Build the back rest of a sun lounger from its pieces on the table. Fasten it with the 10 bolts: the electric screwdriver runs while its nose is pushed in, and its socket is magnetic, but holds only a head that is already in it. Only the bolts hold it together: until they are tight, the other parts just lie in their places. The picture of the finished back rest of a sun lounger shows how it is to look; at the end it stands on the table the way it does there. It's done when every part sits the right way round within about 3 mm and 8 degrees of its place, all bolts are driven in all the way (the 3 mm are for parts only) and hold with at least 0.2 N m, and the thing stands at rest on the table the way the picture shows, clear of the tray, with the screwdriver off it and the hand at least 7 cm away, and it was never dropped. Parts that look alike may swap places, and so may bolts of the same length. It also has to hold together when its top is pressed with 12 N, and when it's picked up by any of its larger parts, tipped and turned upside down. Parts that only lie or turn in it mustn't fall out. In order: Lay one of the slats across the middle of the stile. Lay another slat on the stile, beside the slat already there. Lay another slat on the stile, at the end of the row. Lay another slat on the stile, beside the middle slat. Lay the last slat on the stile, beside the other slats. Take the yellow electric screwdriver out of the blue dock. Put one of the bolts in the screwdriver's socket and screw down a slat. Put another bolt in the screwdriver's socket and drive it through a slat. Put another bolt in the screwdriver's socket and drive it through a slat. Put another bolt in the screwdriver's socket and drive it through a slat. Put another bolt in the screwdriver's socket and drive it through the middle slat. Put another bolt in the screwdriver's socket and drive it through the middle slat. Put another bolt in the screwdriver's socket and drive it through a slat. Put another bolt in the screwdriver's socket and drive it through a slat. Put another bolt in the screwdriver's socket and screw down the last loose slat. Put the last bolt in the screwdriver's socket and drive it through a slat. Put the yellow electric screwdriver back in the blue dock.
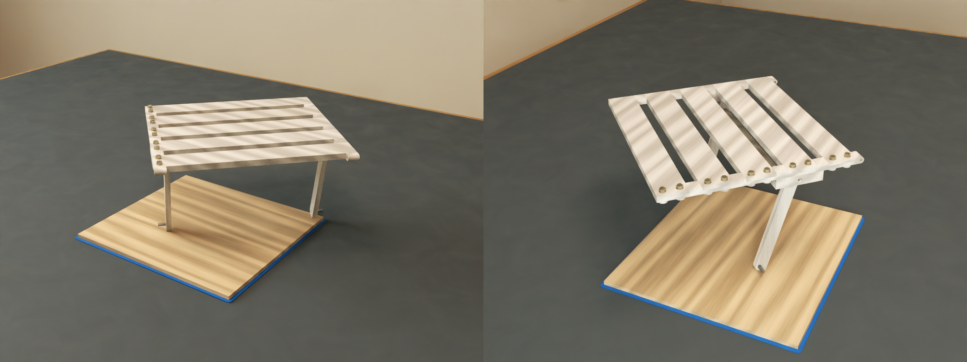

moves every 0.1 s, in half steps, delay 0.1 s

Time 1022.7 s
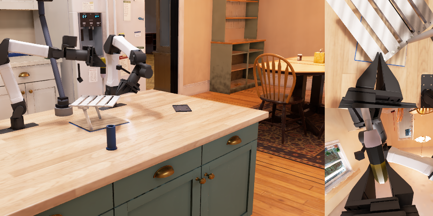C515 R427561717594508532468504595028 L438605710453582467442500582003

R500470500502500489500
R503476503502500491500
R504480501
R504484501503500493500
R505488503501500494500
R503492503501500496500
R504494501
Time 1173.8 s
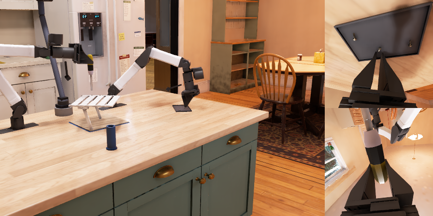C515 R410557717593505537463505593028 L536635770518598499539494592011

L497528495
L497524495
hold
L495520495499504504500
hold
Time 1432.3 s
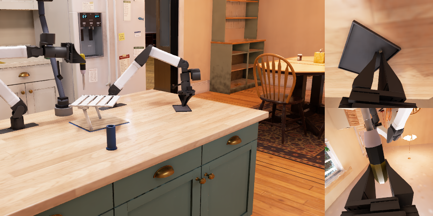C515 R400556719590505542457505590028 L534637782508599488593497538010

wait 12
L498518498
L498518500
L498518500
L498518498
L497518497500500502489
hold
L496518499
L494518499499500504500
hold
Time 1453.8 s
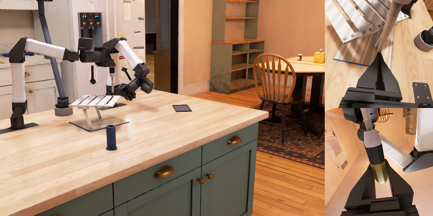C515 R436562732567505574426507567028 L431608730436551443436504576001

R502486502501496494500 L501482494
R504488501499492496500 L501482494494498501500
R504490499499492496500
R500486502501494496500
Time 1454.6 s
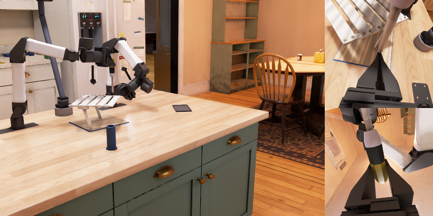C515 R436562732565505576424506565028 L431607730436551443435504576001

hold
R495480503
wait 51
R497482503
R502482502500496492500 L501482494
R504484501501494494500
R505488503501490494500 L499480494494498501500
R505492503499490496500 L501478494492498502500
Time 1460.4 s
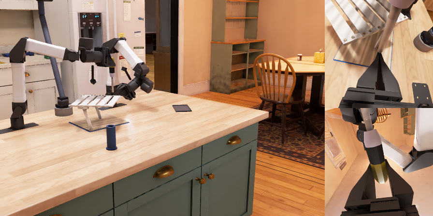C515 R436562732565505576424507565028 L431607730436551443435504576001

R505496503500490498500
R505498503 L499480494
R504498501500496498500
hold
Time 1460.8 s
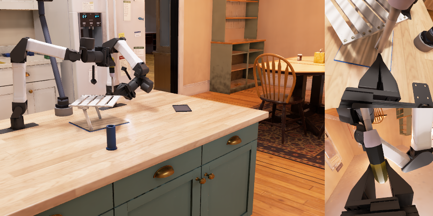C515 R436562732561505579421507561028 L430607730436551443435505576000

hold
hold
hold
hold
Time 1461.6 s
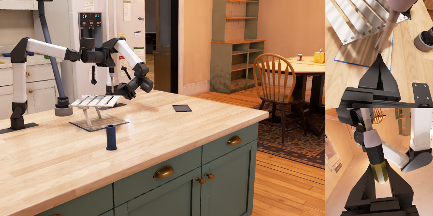C515 R435563732560505579420507560028 L430607730436551443435505576000

hold
hold
hold
hold
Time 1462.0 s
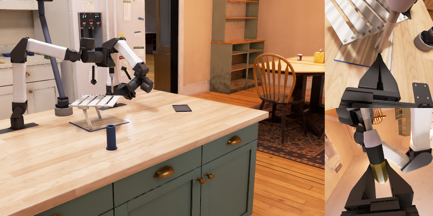C515 R435563732560506580420506560028 L430607730436551443436505576000

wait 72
L499480494495498503514
R509488502 L499482494495498503512
R509484502501500494500
R508474500502500491500 L501486496497498503500
R506462501503500487500 L504490499498498502500
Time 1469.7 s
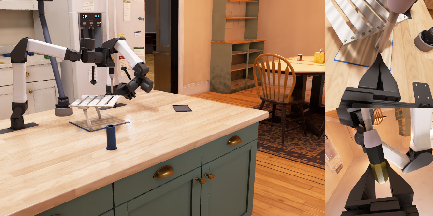C515 R435563733560506580420506560028 L431607730436551443436505576000

R501448504503500485500 L509492504500500500500
R493432504502500483500 L515488511502502498500
R475430508503504485500 L512478506506508490500
R450438515504510489500 L498464492514516482500
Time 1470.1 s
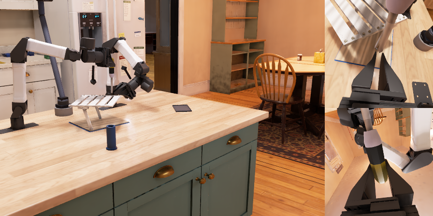C515 R435562733560507579420506560028 L431606731436552443436505577012

R420442516506518488500 L481454469520524471500
R395450507508526490500 L460446448524528462500
R389452488510536490500 L445448430525530457500
R398452466511542487500 L439460419527530457500
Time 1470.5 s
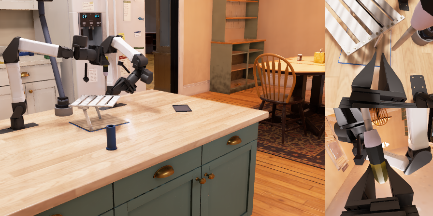C515 R425560735568508573426504568028 L429600727438566457447505585012

R412454444511546487500 L436478416527528457500
R424456427509546486500 L435496412527526457494
R441458427507540484500 L431518413523526458500
R457460438505532485500 L430534415520526461500
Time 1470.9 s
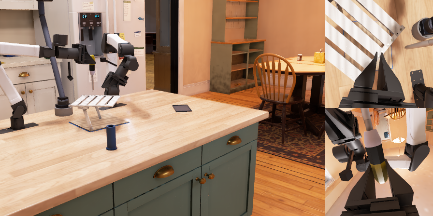C515 R409558727584506553446503584028 L419595713451585479463502593002

R472462459505520485500 L437546430515522468500
R485462479 L451550447511516477500
L468544468507508486500
L483532481
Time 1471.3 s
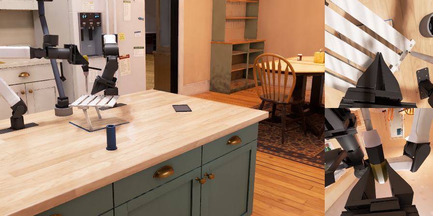C515 R404558718591506540459505591028 L408602701467594494476498597002

L495522489501502496500
L500522492
L503524493503500495500
L507524494505500493500
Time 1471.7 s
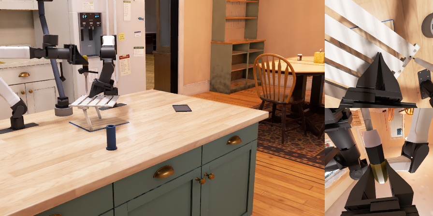C515 R404558718591505540459505591028 L406604700469595496478496597002

L507524496506500490500
L508526498
L508526498506500490500
hold
L508526498
hold
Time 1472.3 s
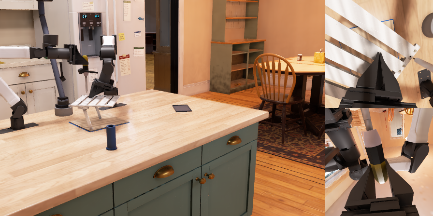C515 R404558718591505540459505591028 L406605700470595497478496597002

hold
hold
hold
hold
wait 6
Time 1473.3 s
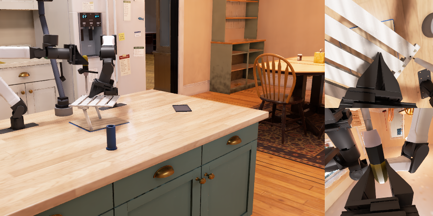C515 R404558718591505540459505591028 L406605700470595497478496597002

hold
hold
hold
hold
hold
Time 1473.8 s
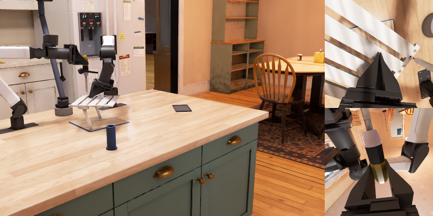C515 R403558718591505540459505591028 L406605700470595497478496597002

hold
hold
hold
hold
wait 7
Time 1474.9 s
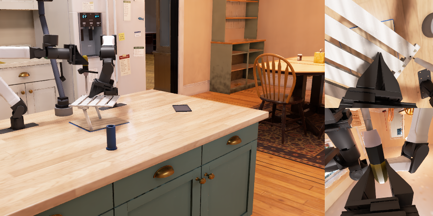C515 R403558718591506541459505591028 L406605700470595497478496597002

hold
hold
hold
hold
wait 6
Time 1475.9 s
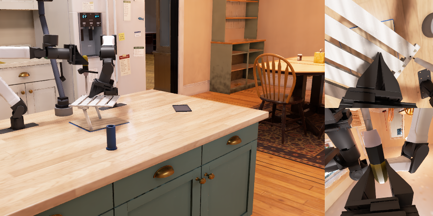C515 R403558718591506541459505591028 L406605700470595497478496597002

hold
hold
hold
hold
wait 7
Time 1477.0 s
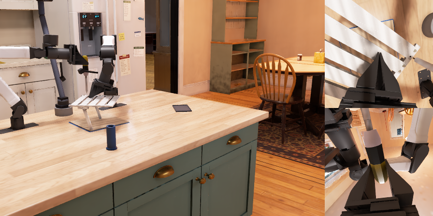C515 R403558718591506541459505591028 L406605700470595497478496597002

hold
hold
hold
hold
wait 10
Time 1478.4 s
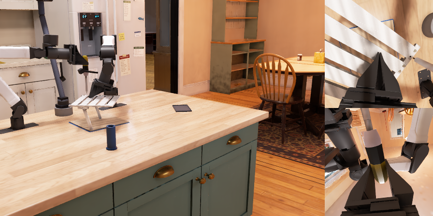C515 R403558718591506541459505591028 L406605700470595497478496597002

hold
hold
hold
hold
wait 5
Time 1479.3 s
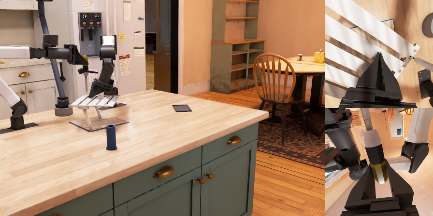C515 R403558718591506541459505591028 L406605700470595497478496597002

hold
hold
hold
hold
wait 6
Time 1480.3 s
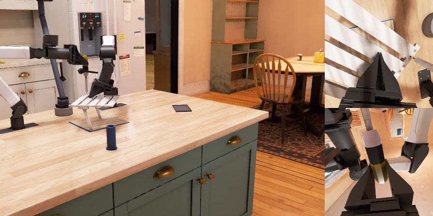C515 R403558718591506541459505591028 L406605700470595497478496597002

hold
hold
hold
hold
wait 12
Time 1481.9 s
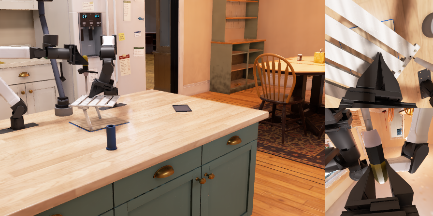C515 R403558718591506541459505591028 L406605700470595497478496597002

hold
hold
hold
hold
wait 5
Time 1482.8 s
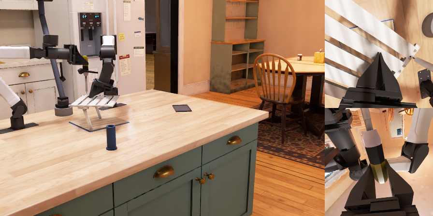C515 R403558718591506541459505591028 L406605700470595497478496597002

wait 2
R498460498
R502468500506500488500
R507478503504500491500
R509484504505500493500
R509486504
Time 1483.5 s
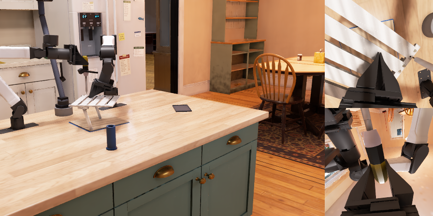C515 R404559718591506540459505591028 L406605700470595497478496597002

R507484505505500493500
R507480503
R505478503506500490500
R504478501506500490500
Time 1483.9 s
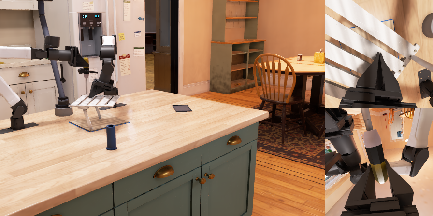C515 R404561718591508540459505591028 L406605700470595497478496597002

R505482503505500493500
R505484503
R507488503503500493500
R507492505503500495500
R509494502
R506494501501500496500
hold
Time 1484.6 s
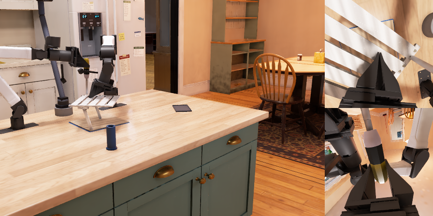C515 R405563719591510540459505591028 L406605700470595497478496597002

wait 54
R502504500500500500500
R502530498496500509500
R497564495490500521500
R490600490485500532500
R482636486478500546500
R473672479472502558500
R468684478471502562500
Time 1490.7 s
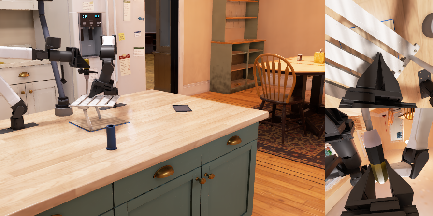C515 R405564719591511541458505591028 L406605700470595497478496597002

R464688477469502564500
R462688476
hold
hold
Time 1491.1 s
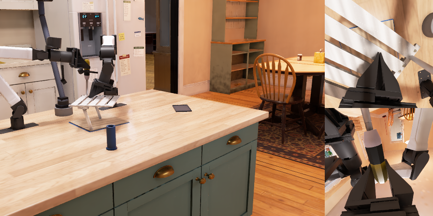C515 R405565719590512541458505591028 L406605700470595497478496597002

hold
R462682476
hold
R460680476
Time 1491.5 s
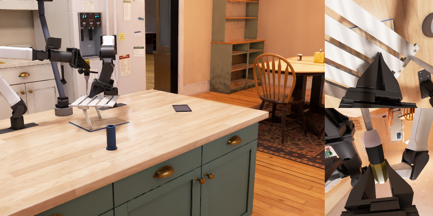C515 R405566719590513541458505591028 L406605700470595497478496597002

hold
hold
hold
hold
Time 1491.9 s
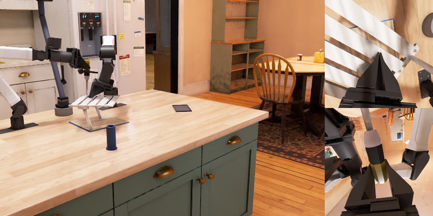C515 R405566719590513541458504591028 L406605700470595497478496597002

hold
hold
R460680478
hold
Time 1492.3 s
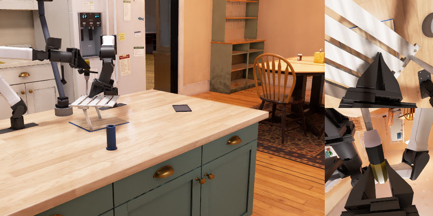C515 R405566719590513541458504591028 L406605700470595497478496597002

hold
R460680476469502562500
hold
hold
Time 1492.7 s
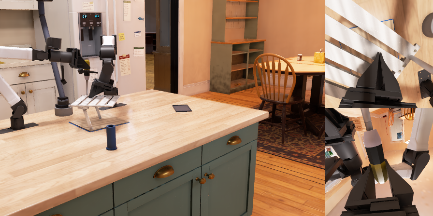C515 R405566720590513541458504591028 L406605700470595497478496597002

hold
R460680478
hold
hold
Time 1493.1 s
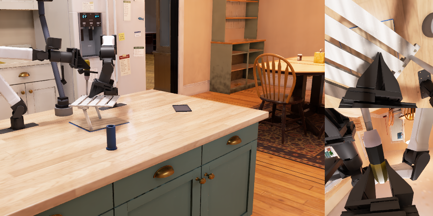C515 R405566720590513541458504591028 L406605700470595497478496597002

hold
hold
hold
hold
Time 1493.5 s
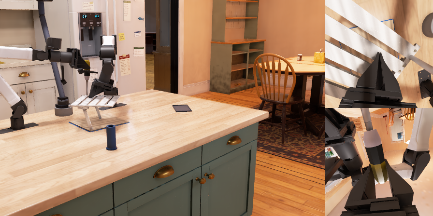C515 R405566719590513541458504591028 L406605700470595497478496597002

hold
hold
hold
hold
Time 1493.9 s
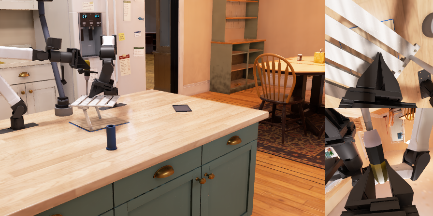C515 R405566719590513541458504591028 L406605700470595497478496597002

hold
R458680477
R460678476
R465660481472500556500
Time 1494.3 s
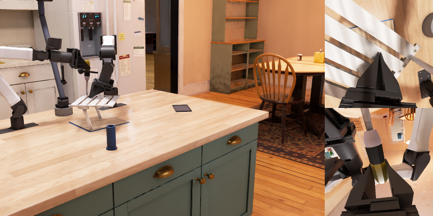C515 R405566719590513541459504591028 L406605700470595497478496597002

R472628484477500544500
R483596489483502533500
R493558495490504519500
R501526496496504509500
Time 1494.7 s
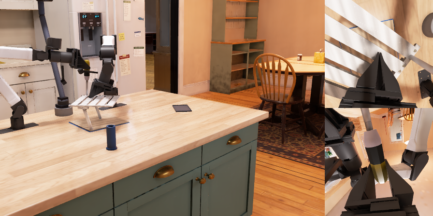C515 R405565720590511542458505590028 L406605700470595497478496597002

R506498499500502500500
R506490501501502496500
hold
R506492501
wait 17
R506488501503502495500
R502466502507502486500 L511530502508500492500
R498440500511502477500 L513532503
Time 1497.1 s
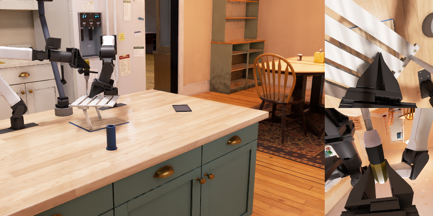C515 R405564719591510541459505591028 L406605700471596497478496597002

R495418495517504467500 L514536507510500490500
R492396490521504458500 L515540511514500489500
R489374488522504454500 L517544513
R491358488522502454500 L518546514516500488500
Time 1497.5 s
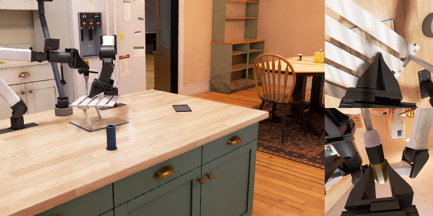C515 R404563718592507540460505592028 L407605700471596497478496597002

R496372491518502463500
R501408496512502479500
R503434495506502488500 L518546516
R503452495503502495500
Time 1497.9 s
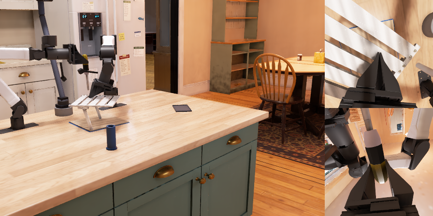C515 R404556718592500540461504592028 L407605700471596497478496597002

hold
hold
hold
R503450497
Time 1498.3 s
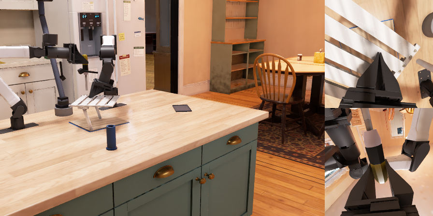C515 R404557717592505539460504592028 L407605700471596497478496597002

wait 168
R501452496 L518546514
R491444486509504486500 L515540513514500489500
R475438471509506486500 L515534511512500491500
R452430451511510487500 L512518506509500494500
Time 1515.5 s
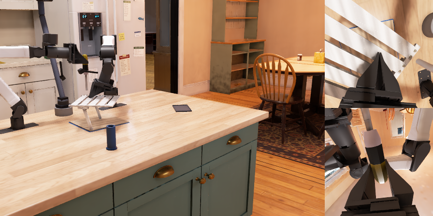C515 R404557717592505539461504592028 L406605700471596497478496597002

R437422430512512489500 L508500500505500495500
R437420410510516490500 L518478498499496494500
R448422395506518488500 L532458497494494493500
R473434389502520489500 L559450497490486490500
